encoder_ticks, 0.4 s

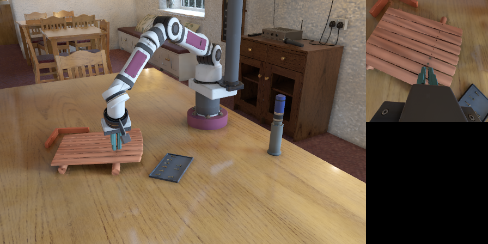R joints -28 59 69 -49 86 110, 431 127 58, -7 -49 -87, -99 10 3, 6. Camera 664 1038 550, -43 -81 -41, -88 47 -1
1724,2719,2836,1491,3024,3303,6

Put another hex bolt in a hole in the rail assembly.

1724,2724,2831,1492,3023,3303,0
